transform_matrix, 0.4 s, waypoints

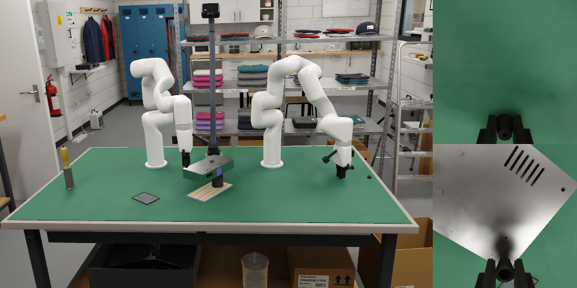R 459 -84 183, 0 0 -100, 100 0 0, 18. L 253 663 32, -1 0 -100, -94 -35 1, 16. Camera 2058 201 797, -94 -8 -32, -8 100 -3
right matrix: -0.005 1.000 0.003 0.459 1.000 0.005 -0.003 -0.084 -0.003 0.003 -1.000 0.183; gripper: 0.018
left matrix: 0.349 -0.937 -0.006 0.253 -0.937 -0.349 0.000 0.663 -0.002 0.006 -1.000 0.032; gripper: 0.016

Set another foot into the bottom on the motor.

right matrix: -0.004 1.000 0.002 0.459 1.000 0.004 -0.003 -0.084 -0.003 0.002 -1.000 0.184; gripper: 0.011
left matrix: 0.349 -0.937 -0.002 0.253 -0.937 -0.349 -0.002 0.663 0.001 0.002 -1.000 0.032; gripper: 0.010
